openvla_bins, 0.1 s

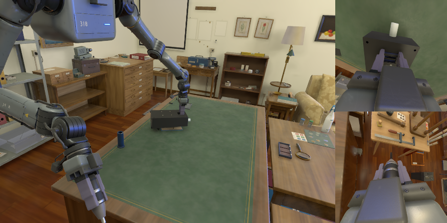R -184 232 535, 43 88 -19, -17 -13 -98, 37. L 106 4 1565, -5 92 39, 16 39 -90, 37. Base. Camera 750, 5 -92 -40

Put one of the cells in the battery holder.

128 128 128 128 128 128 74 128 128 128 128 128 128 0 128 128 128
